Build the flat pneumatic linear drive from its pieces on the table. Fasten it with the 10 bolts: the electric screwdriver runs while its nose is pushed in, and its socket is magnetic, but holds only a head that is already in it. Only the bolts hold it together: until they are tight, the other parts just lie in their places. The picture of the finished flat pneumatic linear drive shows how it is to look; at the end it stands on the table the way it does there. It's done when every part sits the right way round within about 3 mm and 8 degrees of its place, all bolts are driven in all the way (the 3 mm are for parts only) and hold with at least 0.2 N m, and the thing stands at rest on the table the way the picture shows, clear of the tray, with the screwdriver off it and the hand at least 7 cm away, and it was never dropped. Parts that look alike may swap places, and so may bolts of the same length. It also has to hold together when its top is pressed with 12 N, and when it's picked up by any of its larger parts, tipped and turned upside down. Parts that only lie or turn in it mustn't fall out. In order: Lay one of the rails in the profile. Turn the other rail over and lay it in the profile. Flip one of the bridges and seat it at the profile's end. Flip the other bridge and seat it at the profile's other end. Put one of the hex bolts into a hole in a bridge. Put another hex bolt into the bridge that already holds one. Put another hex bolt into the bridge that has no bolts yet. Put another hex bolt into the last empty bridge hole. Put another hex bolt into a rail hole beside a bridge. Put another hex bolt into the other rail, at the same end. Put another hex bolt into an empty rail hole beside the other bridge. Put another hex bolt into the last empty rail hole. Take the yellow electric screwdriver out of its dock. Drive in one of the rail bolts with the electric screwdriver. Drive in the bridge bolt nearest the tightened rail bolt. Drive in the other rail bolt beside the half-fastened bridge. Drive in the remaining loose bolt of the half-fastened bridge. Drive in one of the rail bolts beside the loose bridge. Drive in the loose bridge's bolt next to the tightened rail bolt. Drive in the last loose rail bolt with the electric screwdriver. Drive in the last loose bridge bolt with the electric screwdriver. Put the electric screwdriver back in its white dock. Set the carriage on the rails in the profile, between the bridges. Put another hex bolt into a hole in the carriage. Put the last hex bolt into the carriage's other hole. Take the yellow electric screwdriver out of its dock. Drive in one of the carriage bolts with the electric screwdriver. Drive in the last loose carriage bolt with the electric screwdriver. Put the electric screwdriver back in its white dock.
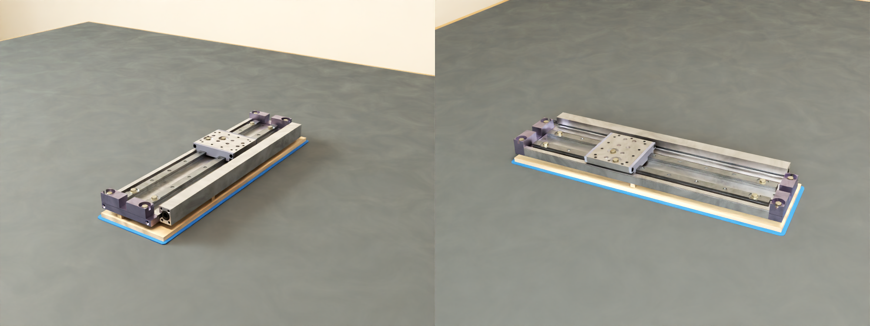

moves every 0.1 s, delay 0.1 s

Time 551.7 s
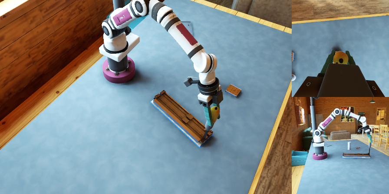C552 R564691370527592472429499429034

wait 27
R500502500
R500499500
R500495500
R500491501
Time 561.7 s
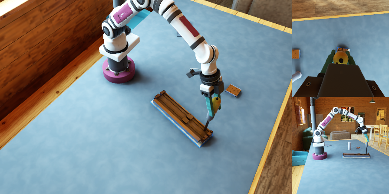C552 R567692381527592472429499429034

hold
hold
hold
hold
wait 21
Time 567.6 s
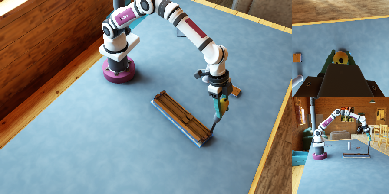C552 R573690378527592472429499429034

hold
hold
hold
hold
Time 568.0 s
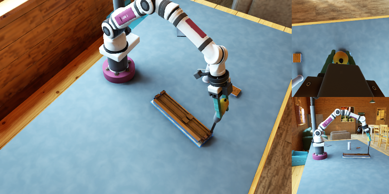C552 R573690378527592472429499429034

hold
R500504500
hold
hold
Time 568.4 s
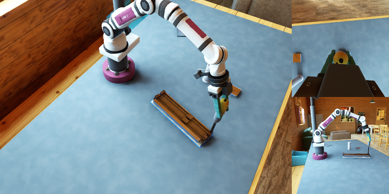C552 R573690378527592472429499429034

hold
hold
R500504500
hold
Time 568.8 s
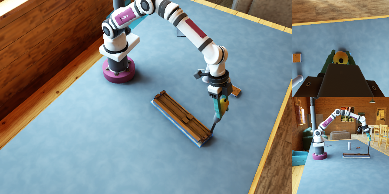C552 R573690378526592472429499429034

hold
hold
hold
hold
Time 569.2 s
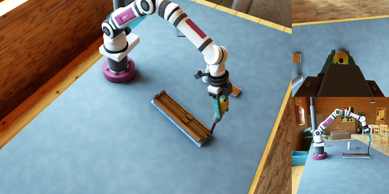C552 R573690378526592472429499429034

hold
hold
R500504500
hold
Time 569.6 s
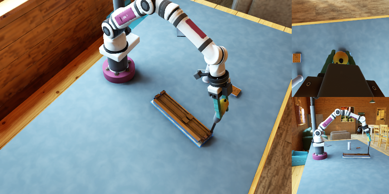C552 R573690378526592472429499429034

hold
hold
hold
hold
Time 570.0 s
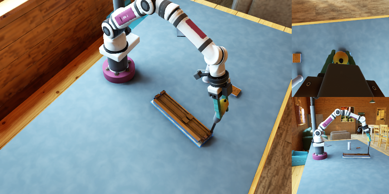C552 R573690378526592472429499429034

hold
R500504500
hold
hold
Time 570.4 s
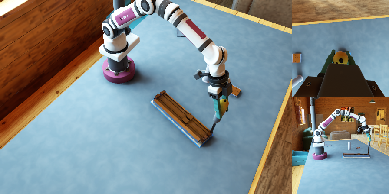C552 R573691378526592472429499429034

hold
hold
hold
hold
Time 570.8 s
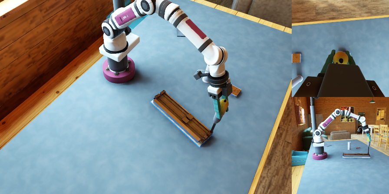C552 R573691378526592472429499429034

R499504500
hold
hold
hold
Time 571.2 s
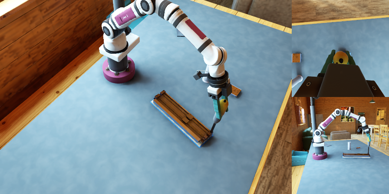C552 R573691378527592472429499429034

hold
R500504500
hold
hold
hold
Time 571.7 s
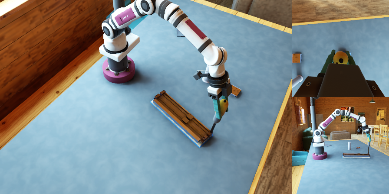C552 R573691378527592472429499429034

hold
hold
hold
hold
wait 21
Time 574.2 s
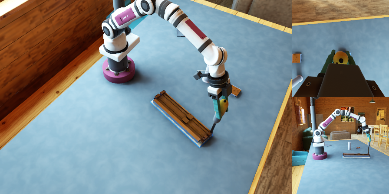C552 R573691378527592472429499429034

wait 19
R500502500
R500500500
R500496500
R501491501
R501483505
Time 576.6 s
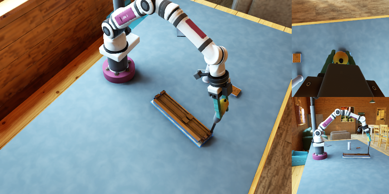C552 R573690378526592472429499429034

R501476512500501500500
R502474521
R504474531500501500500
R505475540500502500500
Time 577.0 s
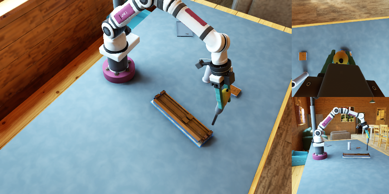C552 R574679386526592471428499430034

R506477547501502500500
R505479551501503500500
R505482553
R506484554501502500500
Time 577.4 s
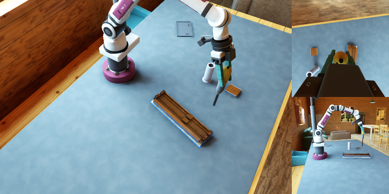C552 R576671404525592470426499433034

R506485554501503500500
R506485553501503500500
R507487554501502500500
R507488555501502500500
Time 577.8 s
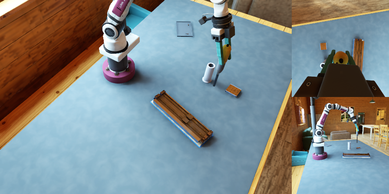C552 R578665426524592469423499436034

R507490556501503500500
R506494553
R505499548500502500500
R503503538
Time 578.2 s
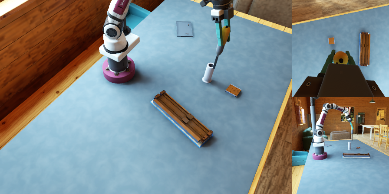C552 R581662448523592468421499438034

R502506528501501500500
R502507517
R501506508
R500503503
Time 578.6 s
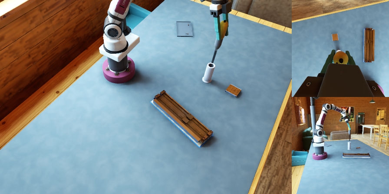C552 R582665459523592468420499440034

hold
hold
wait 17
R500503500
R500507500
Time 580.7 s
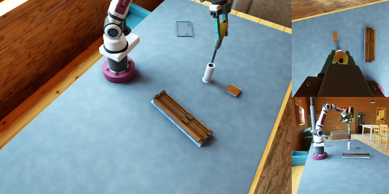C552 R582665459523592468420499439034

R500515500
R500524500500501500500
R500532500
R500536501
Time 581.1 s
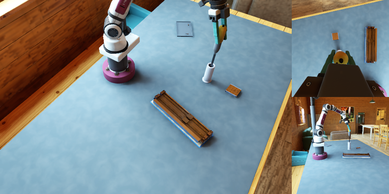C552 R582672459523592468420499440034

R500537501
R499535501
R499528501
R499520500
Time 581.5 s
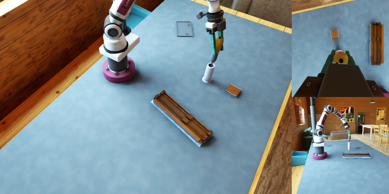C552 R582687459523592468420499440034

R499513500
R499509500
R500506500
R500503500
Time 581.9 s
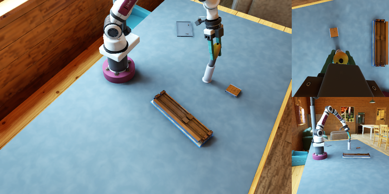C552 R582694459522592468420499440034

hold
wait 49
R500501500500500500526
hold
hold
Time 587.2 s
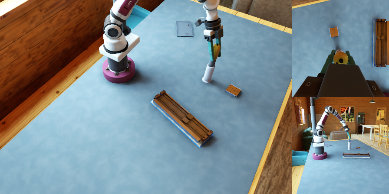C552 R582695459523592468420499440034

hold
hold
hold
hold
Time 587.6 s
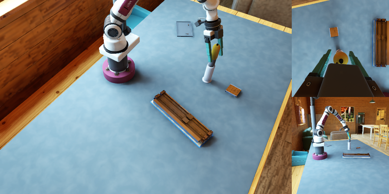C552 R582695459523592468420499440060

R500496500
R500490501
R500480500
R500470499
R500462498
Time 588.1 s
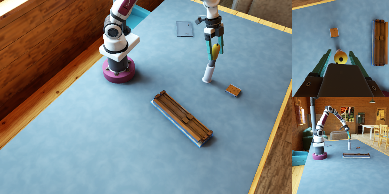C552 R582691459523592468420499440060

R501456497
R501459490500500501500
R501466482
R502480475502503500500
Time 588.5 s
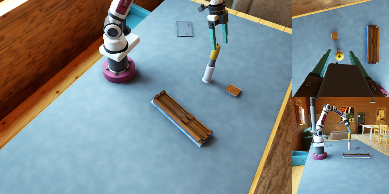C552 R582674457523592469420499440060

R504494473504507500514
R507509477508512500500
R511519484511516500500
R515528491514520499500
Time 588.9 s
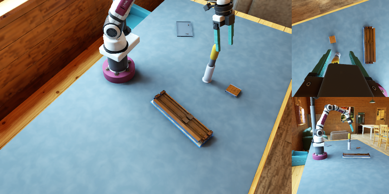C552 R584670447519594473415503448068

R517534495516522499500
R517537498518524499500
R517538498518524499500
R518540499518524498500
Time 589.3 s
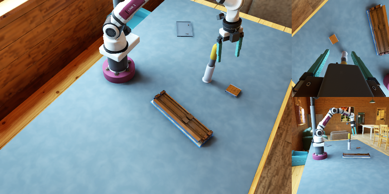C552 R590684444513599491403511479074

R519541500518524498500
R519542499518524499500
R519543497518524499500
R519544497517524498500
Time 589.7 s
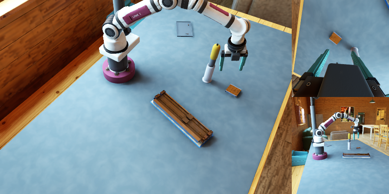C552 R598701444514598512402512517074

R520545498517524498500
R519542498516523498500
R516538497514520498500
R512530496511515498500
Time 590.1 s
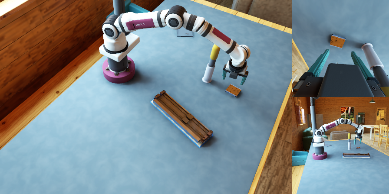C552 R606719443521593530414504550074

R508521497507510499500
R505512498504506499500
hold
hold
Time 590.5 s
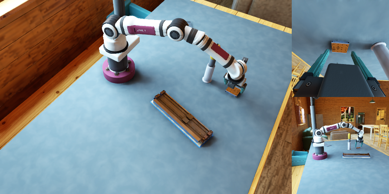C552 R610729441528589537423497564074

hold
hold
hold
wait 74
R500503500
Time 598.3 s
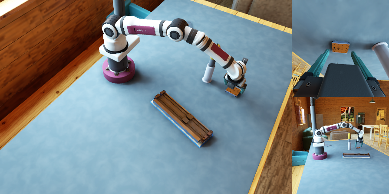C552 R610728441528589537423498564074

R501507500500499500500
R501510500
R500512500
R500510500
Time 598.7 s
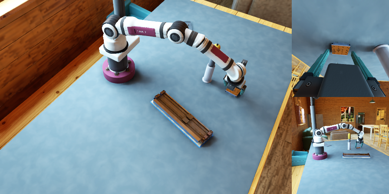C552 R610732441528589537423498563074

R500507500500500500460
R500504500500500500460
R501501500500500500460
R501500500500500500460
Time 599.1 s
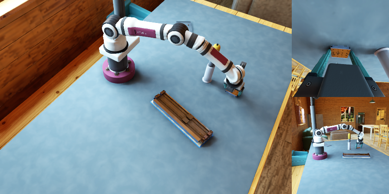C552 R610734441528589537423498563059

R500500500499500500490
R500500500499500500490
R500500500500500500490
hold
